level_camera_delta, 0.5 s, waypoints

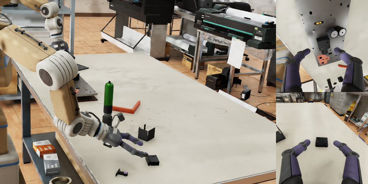R 64 641 1248, 89 42 17, 19 0 -98, 66, tips 0 -42 146, 0 41 146. L -335 585 1958, 26 96 -14, 93 -20 31, 68, tips 0 43 146, 0 -42 147. Base. Camera 1457, 3 33 94, 100 -8 0

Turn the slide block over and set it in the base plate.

R535541509501501497500t500500500i500500500 L500500500500500500501t500500500i500500500 B500500500
